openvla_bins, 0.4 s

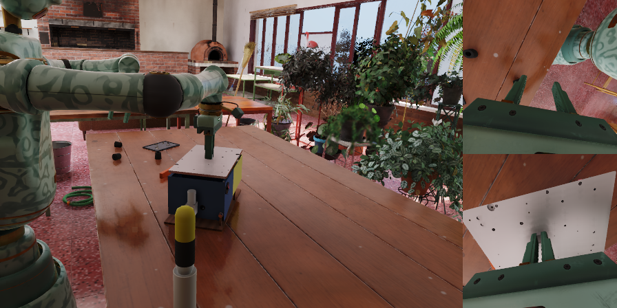R -65 0 1024, -5 95 30, -19 29 -94, 8. L -430 -138 1330, -18 98 -6, -71 -17 -68, 52. Base. Camera 459, 4 -96 -29

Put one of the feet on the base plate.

128 128 128 128 128 128 0 125 143 150 131 41 143 121 128 128 128
